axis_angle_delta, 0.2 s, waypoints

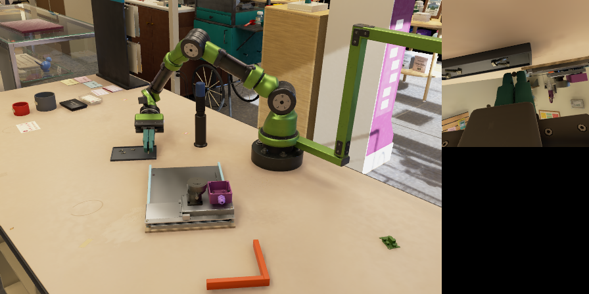R 311 -288 32, 52 67 -53, -79 61 0, 6. Camera 991 820 658, -60 -67 -44, -75 66 2

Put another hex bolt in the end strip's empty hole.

position: 0.1 0.6 4.2; rotation: -0.91 0.38 0.19 4.0; gripper: 0.0
